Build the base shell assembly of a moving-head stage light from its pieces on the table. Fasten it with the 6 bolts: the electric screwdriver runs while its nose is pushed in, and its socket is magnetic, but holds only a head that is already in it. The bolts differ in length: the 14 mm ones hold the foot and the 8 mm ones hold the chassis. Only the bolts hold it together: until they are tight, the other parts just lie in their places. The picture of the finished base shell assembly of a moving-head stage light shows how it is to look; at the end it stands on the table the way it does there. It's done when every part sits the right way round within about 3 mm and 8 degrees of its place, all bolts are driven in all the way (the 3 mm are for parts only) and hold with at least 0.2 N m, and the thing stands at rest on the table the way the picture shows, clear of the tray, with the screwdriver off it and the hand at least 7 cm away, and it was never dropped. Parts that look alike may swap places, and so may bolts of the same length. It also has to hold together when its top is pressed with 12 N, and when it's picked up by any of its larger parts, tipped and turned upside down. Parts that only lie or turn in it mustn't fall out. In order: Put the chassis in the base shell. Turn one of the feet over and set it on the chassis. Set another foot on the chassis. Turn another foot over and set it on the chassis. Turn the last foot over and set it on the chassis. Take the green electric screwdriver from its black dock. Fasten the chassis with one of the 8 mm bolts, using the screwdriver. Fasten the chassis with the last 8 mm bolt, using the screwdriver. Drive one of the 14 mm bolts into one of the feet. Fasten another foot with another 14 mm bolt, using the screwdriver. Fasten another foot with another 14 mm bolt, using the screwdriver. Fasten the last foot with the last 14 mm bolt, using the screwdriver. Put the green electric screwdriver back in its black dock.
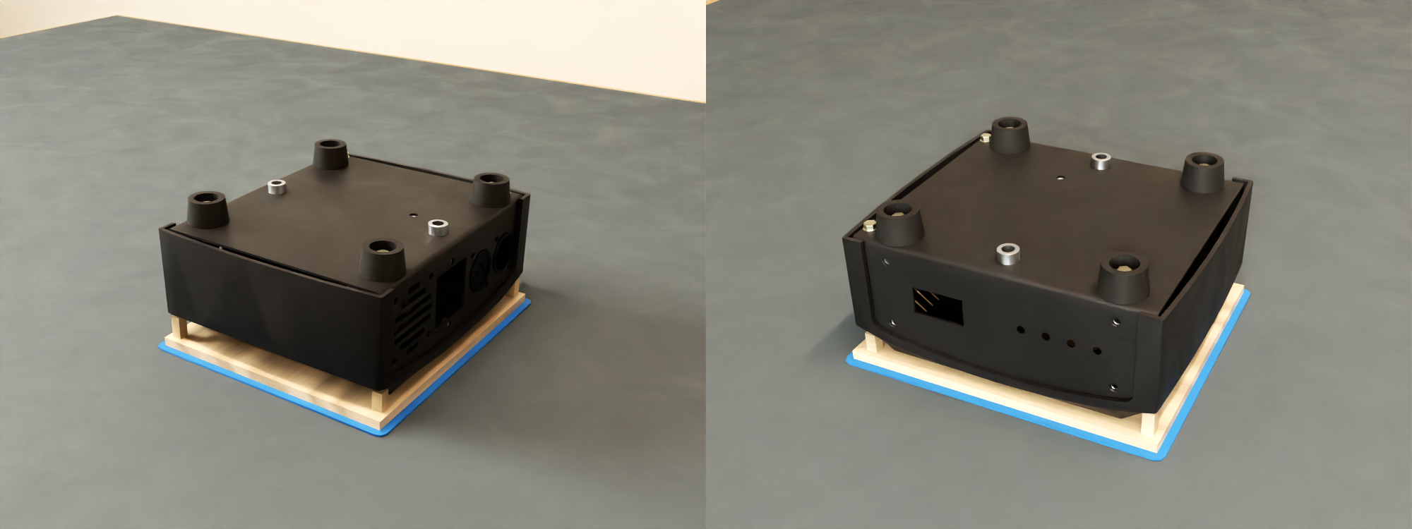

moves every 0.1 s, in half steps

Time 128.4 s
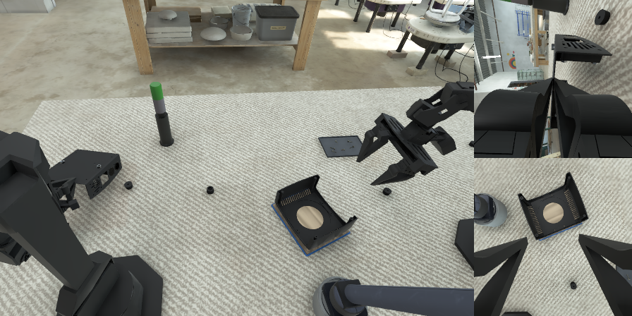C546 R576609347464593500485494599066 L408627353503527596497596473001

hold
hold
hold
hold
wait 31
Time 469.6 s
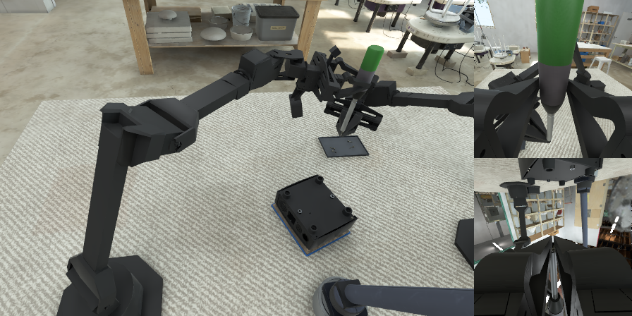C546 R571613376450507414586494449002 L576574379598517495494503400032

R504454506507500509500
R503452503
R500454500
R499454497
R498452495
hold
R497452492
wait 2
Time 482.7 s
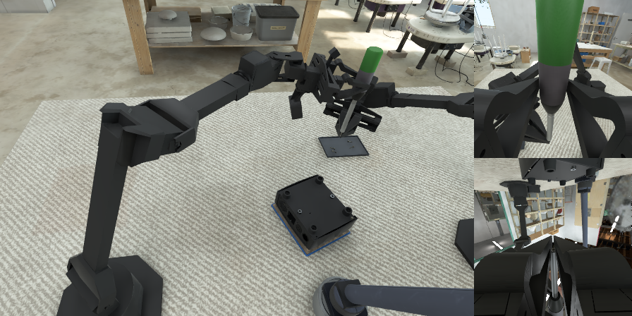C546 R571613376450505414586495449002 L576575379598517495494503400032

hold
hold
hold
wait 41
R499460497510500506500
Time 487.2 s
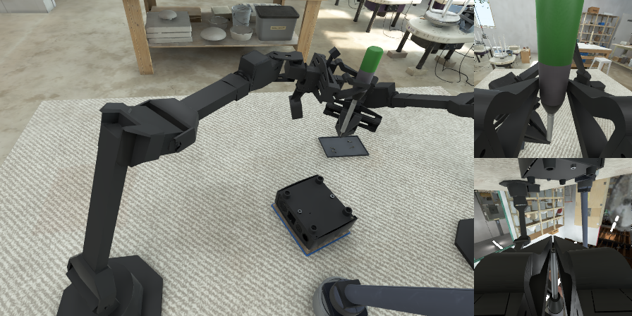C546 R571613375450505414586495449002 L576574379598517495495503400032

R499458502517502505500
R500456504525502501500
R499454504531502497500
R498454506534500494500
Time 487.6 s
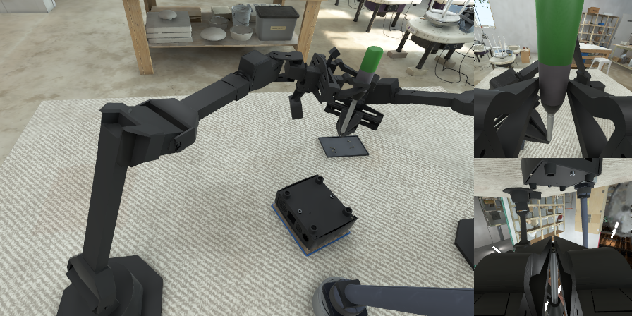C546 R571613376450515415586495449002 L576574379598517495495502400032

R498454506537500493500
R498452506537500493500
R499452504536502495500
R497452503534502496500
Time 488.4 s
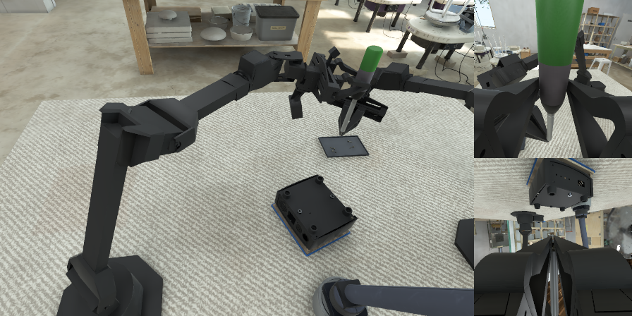C546 R572613378453540421585496448002 L576574379599516495495503400032

R492420493509500516500 L498504499503500503500
R491414490508500518500 L498512499
R493414491 L500512500503500503500
R494434493507498516500 L498500499504500501500
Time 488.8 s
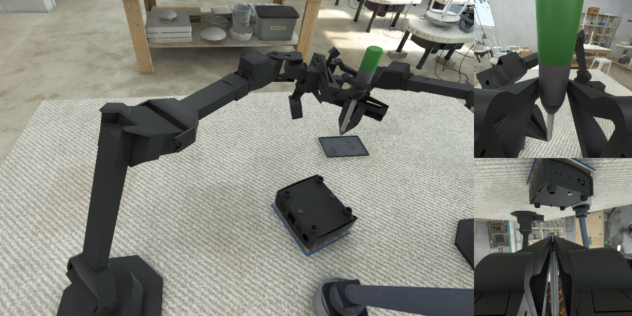C546 R572612378453540421585496447001 L576574379599516495495503400031

R494458493505498510500 L496480499505500498500
R495476496503498508500 L494470498504500495500
R497490497503500503500 L493464495
R495492496 L493462495507500494500
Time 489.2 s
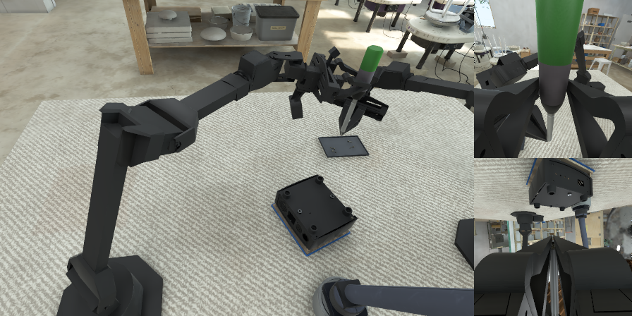C546 R572612378454541421585496448001 L576574379599516495495502400032

R495492496
hold
hold
hold
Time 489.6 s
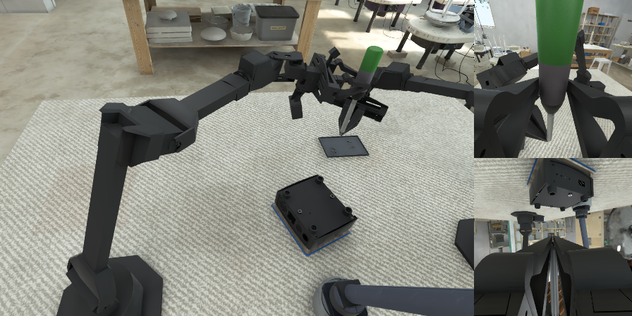C546 R572613378453541422585496447001 L576574379598517495495503400032

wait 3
R496484494500498504500 L493464495
R496476494502498507500 L494470498506500496500
R494448493504498512500 L496488500504500500500
R493422491506498517500 L497508501503500503500
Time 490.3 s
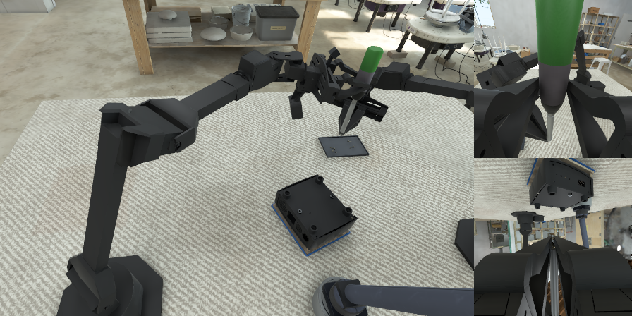C546 R572613378453541422585496447002 L576574379598517495495503400032

R493414491508498518500 L497512503
R492420493 L497510503
R492442493506500513500 L496494500504500501500
R494466493503500508500 L496476499505500498500
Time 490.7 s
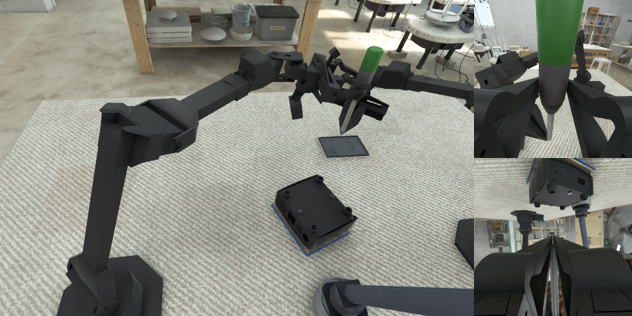C546 R572612378453540421585496448001 L576574379598517495494502400032

R494482493502498505500 L494466498506500496500
R493492491503498503500 L494458498509500493500
R495496492 L495454496
R498482499503500503500 L497470497504500495500
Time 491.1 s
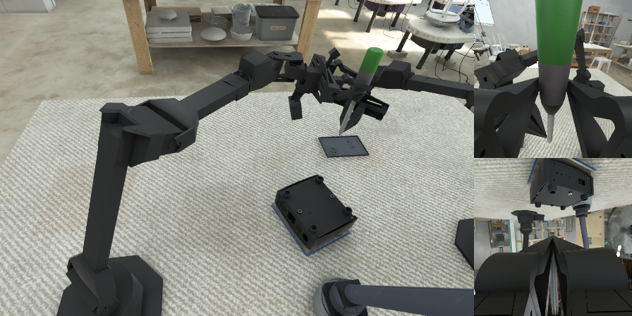C546 R572612378453540422585497447000 L576575379598518495495501400032

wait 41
R498480499
hold
hold
R500484504
R502488507
R506490513
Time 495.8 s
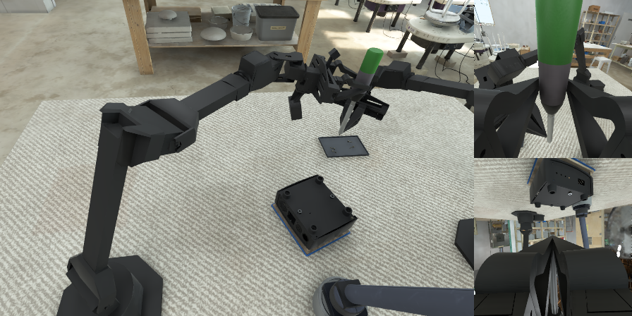C546 R572612378453540422585496447000 L576575379598518495494501400032

R508492518501500503514
R510492523501500503508
R512492524503500503514
R512490524503500503500
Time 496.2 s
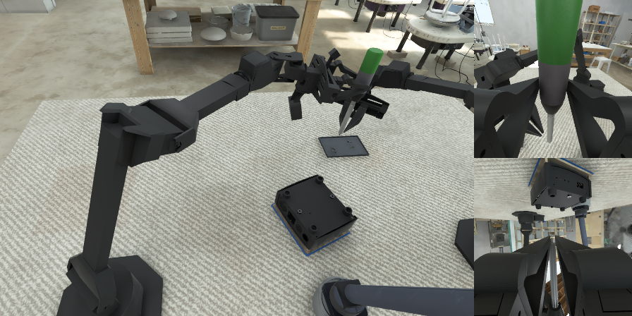C546 R574612381453540421585496447006 L576575379598518495494501400032

R510490523503500503516
R509490521
R507490516
hold
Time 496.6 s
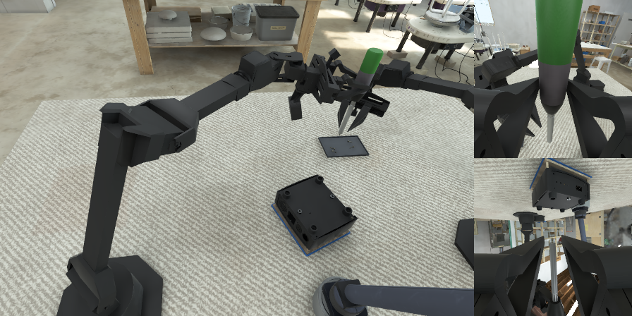C546 R575613384453540421585496447022 L576575379598518495494501400032

hold
hold
hold
hold
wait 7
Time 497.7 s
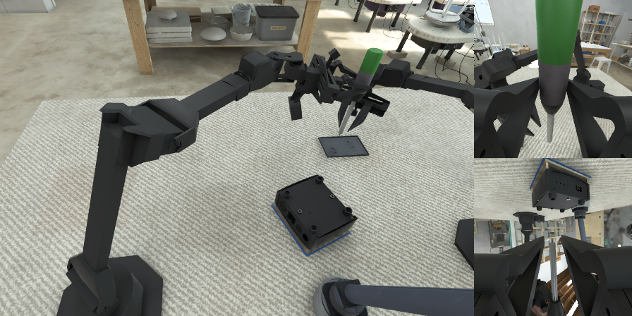C546 R575613384453540421585496447022 L576575379598518495494501400032

hold
hold
hold
hold
hold
R500488504
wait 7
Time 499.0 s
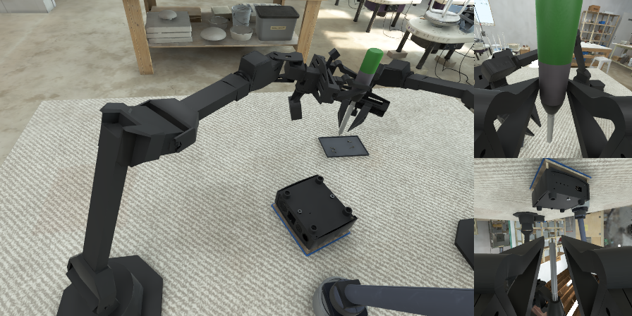C546 R575613384453540421585496447022 L576575379598518495494501400032

hold
hold
hold
hold
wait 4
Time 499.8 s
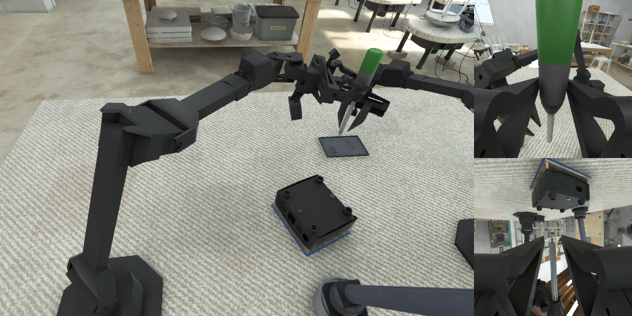C546 R575613384453540421585496447022 L576575379598518495494501400032

hold
hold
hold
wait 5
R500488504
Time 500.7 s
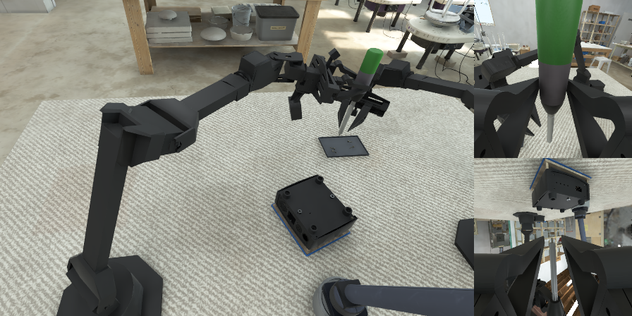C546 R575613384453540421585496447022 L576575379598518495494501400032

hold
hold
hold
hold
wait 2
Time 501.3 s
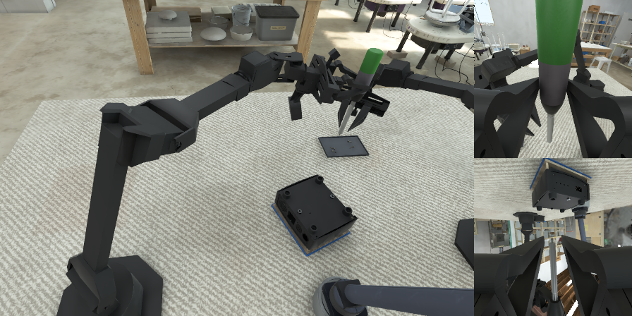C546 R575613384453540421585496447022 L576575379598518495494501400032

hold
hold
R502488505 L495464492
R507484509507506498500 L489454483505504493500
R516484515514512492500 L482446469505508491500
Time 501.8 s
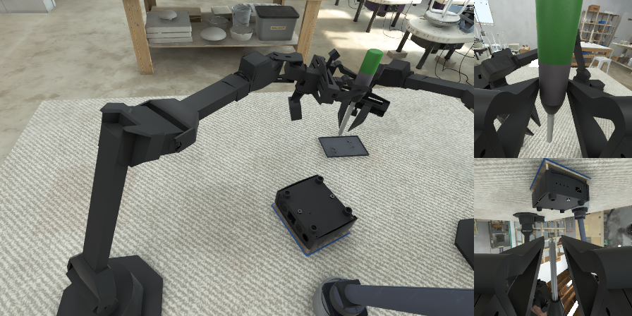C546 R576613384453540422585496447022 L576576379598518495494501400032

R527494530520520482500 L475450449506516490500
R539500543528528472500 L467452431506524490500
R551514556534536462500 L461456414506532490500
R558526566539542455500 L457466402504536489500
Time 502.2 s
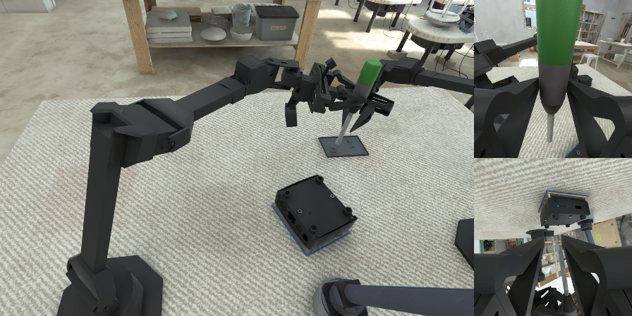C546 R582619391452559435573487433022 L572579369596518481480502402032

R560532571540544451500 L457472395504540489500
R560534571543544450500 L457474391504540491500
R557534569544544448500 L457474391504542491500
R554534566544542448500 L457476389505542491500
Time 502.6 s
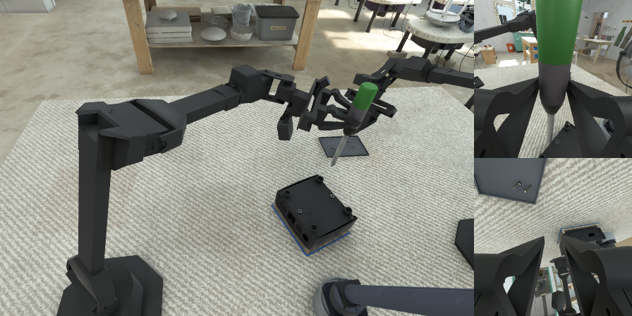C546 R591629402461583460549482415022 L566583354590518460459501409032

R550544565542542448500 L458478387505542491500
R546552563540540447500 L457482389505542491500
R543546566542538448500 L457484391504542491500
R542538570544538448500 L456486393504542491500
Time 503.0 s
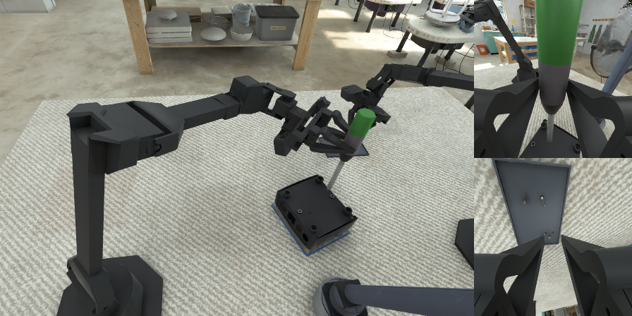C546 R600639412483598486521489403022 L560587338578517440439502421032

R539538566540534451500 L457488395503542493500
R535534559536530458500 L458492398503540493500
R524522548528520468500 L465504409502536494500
R513510537521514478500 L473516425500532496500
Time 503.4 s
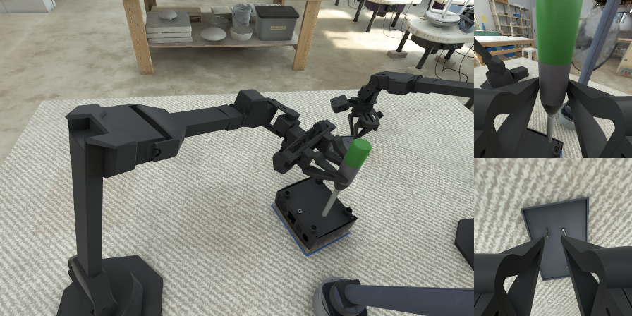C546 R606646419507600503503503400022 L555592324564517425424501436032

R503500525 L481516445500522496500
R498492516 L486516464500514496500
L494514483
R494486510506500502500 L498508493
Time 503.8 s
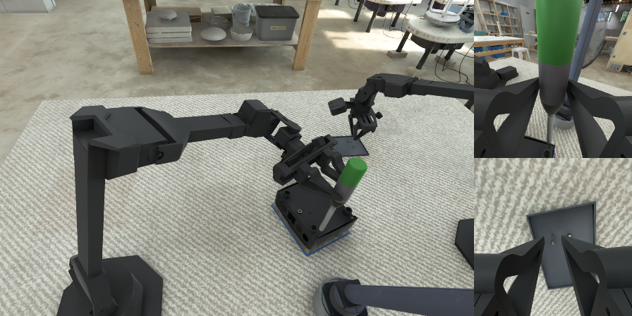C546 R607648421511599505501505400022 L553596319558516420419502442032

R492486510
hold
hold
hold
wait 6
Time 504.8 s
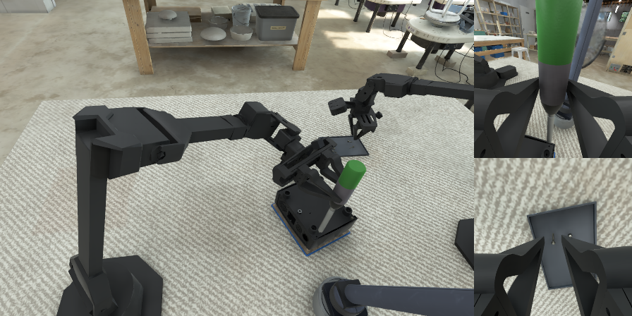C546 R607648421511599506501506400022 L553597319558516420419502442032

hold
hold
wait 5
L501492498
L501496498
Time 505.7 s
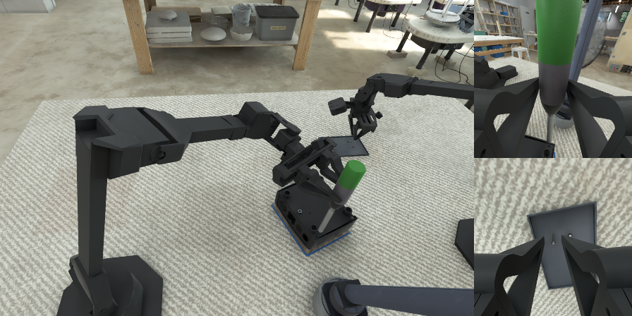C546 R607648421511599506501506400022 L553597319558516420419502442032

L501500498501500498500
L498504499
L498508499
L497510501
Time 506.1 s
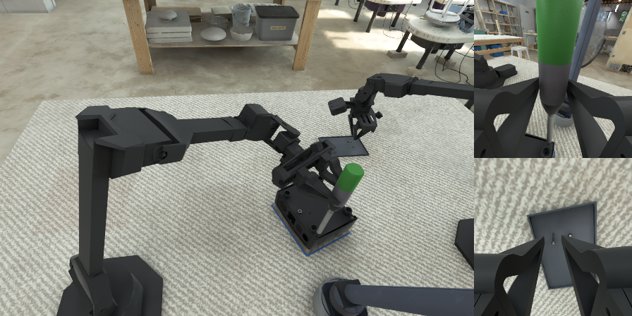C546 R607648421511599506501506400022 L553599318557517420418502442032

L499508502
L499506502
L499506502
L499504502
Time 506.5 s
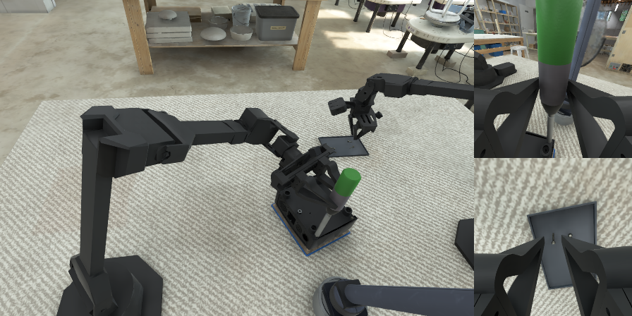C546 R607648421511599506501506400022 L552602318557517420418501442032

L501500503
hold
hold
hold
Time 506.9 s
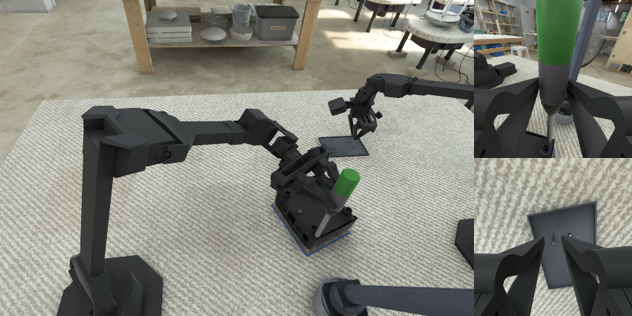C546 R607648421511599506501506400022 L553602318557516420418501442032

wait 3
L500496504
L505492510503498497500
L501486509504500495500
L497476503
L493472497
L494472493
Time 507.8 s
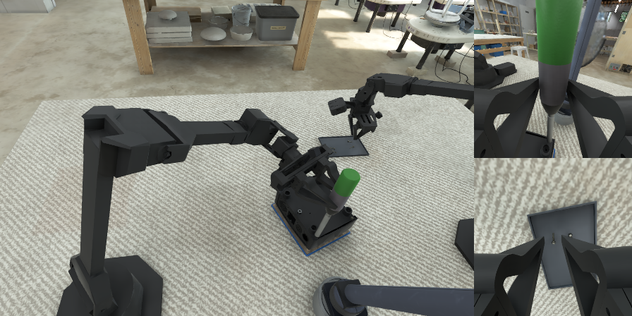C546 R607648421511599506501506400022 L553602318557516420418501442032

L495470490
L499470491504500495500
L502474494
L508480501
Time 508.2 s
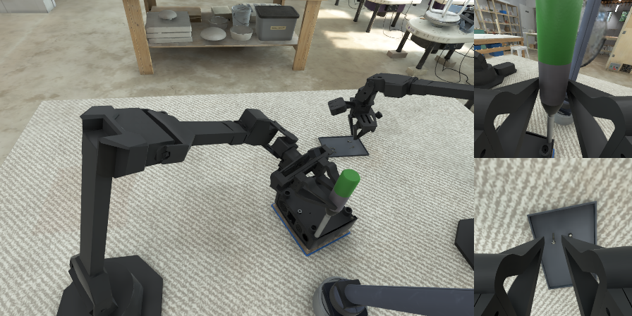C546 R607648421511599506501506400022 L552602318557516420418501442032

L509484505
L507486509
L503484510
L496478505
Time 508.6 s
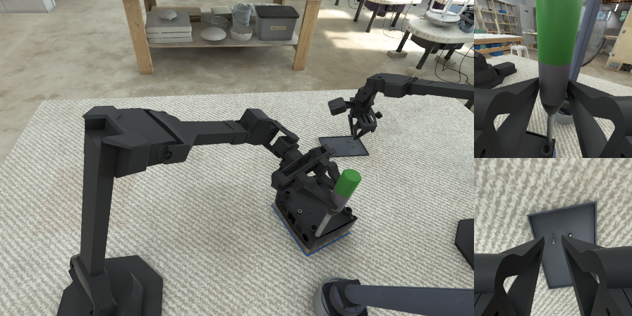C546 R607648421511599506501506400022 L553602318557517419418502443032

L493472502
L492470499
L493470497
L494468493
L500472496
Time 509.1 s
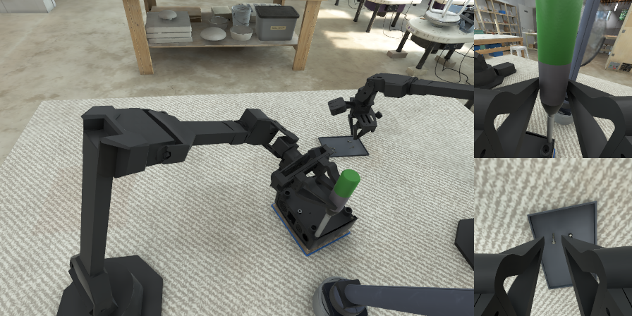C546 R607648421511599506501506400022 L552602318557517419418502443032

L504480500
L507484505
L506486507502498494500
L506484507
L502480505
L500480504
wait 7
L503482508
L506486513
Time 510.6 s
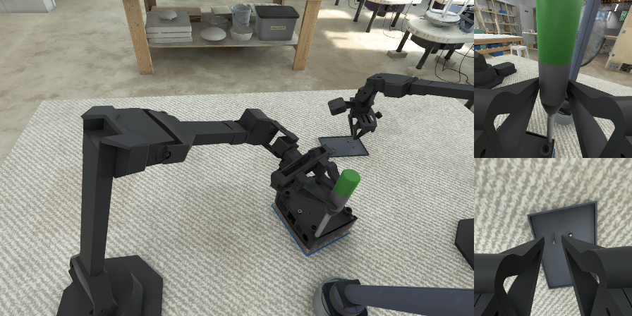C546 R607648421511599506501506400022 L552602318557517419418502443032

L504482512
L496476505
L493472497504500495500
L493472491
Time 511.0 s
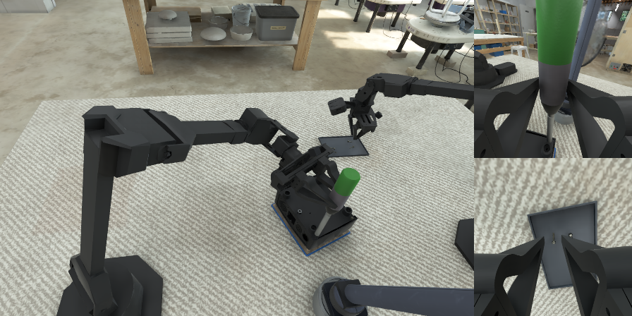C546 R607648421511599506501506400022 L553602319557517420418502442032

L495470490
L498470489503500493500
L505474493
L510482497
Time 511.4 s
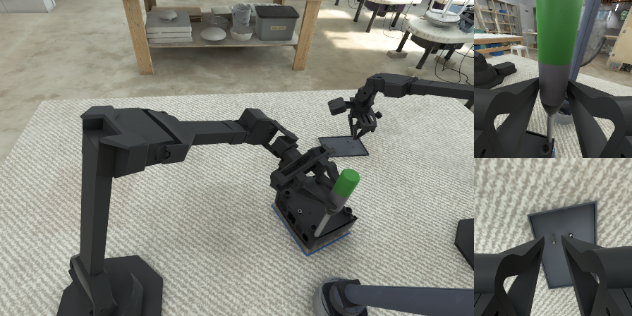C546 R607648421511599506501506400022 L552602318557517420418502442032

L509486504502500494500
L507486509
L505484510
L499480508
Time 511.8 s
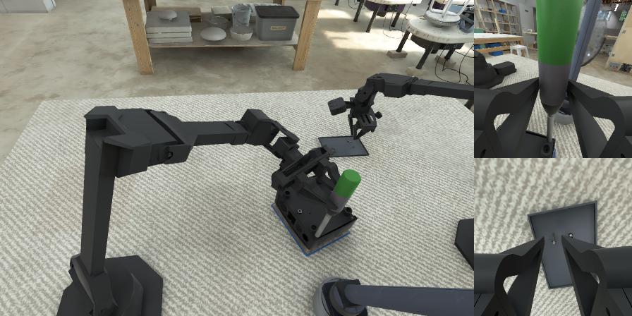C546 R607648421511599506501506400022 L553603318557517419418501443032

L496474505
L493470502
L493468497
L493466495
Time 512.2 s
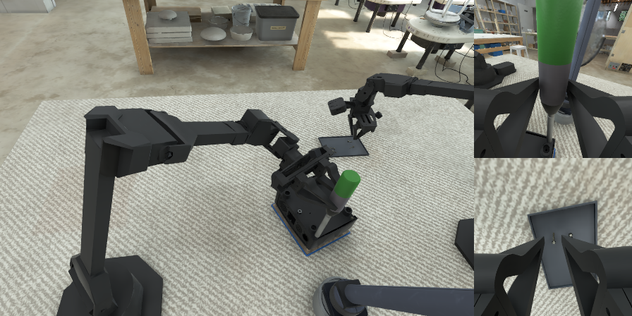C546 R607648421511599506501506400022 L553603318556517419418501443032

L498468495
L504474500
L507478503
L507480505
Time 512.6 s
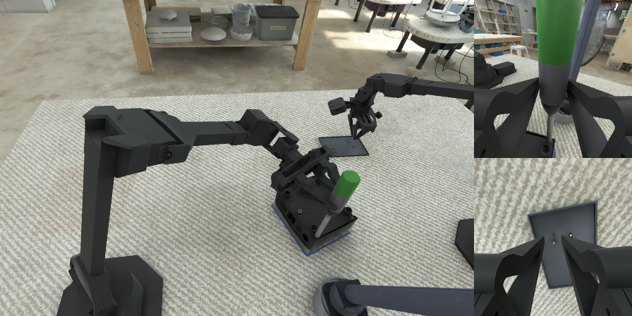C546 R607648421511599506501506400022 L553603318557517419418502443032

L506480507
L502478505
L500478504
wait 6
L499480504501498496500
L499490502501500498500
L498500499500500500500
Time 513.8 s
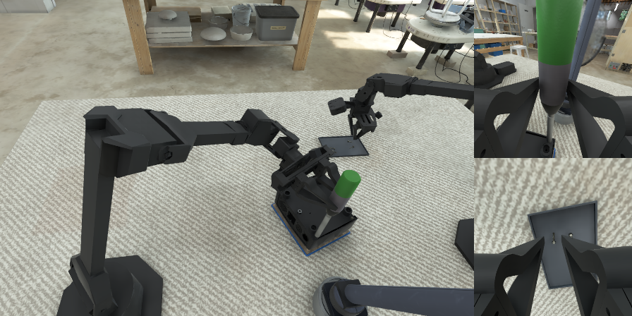C546 R607648421511599506501506400022 L553603318557517419418501443032

L496508499499500502500
L496514500
L497516503499498504500
L497520503498498506500
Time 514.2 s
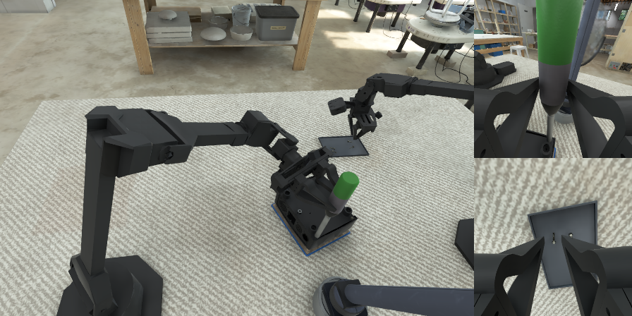C546 R607648421511599506501506400022 L553604318557517419418502443032

L497522503
L495522502
L496520500500500506500
L496520500
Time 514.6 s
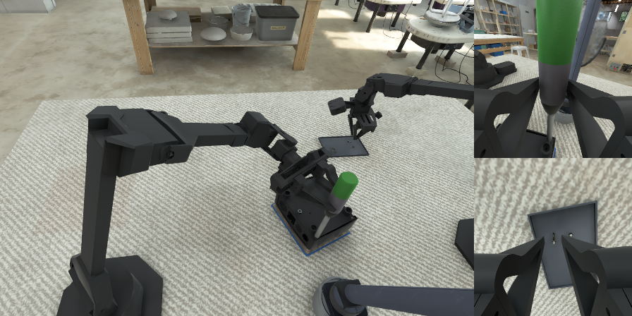C546 R607648421511599506501506400022 L553604318557516420418502442032

hold
hold
hold
hold
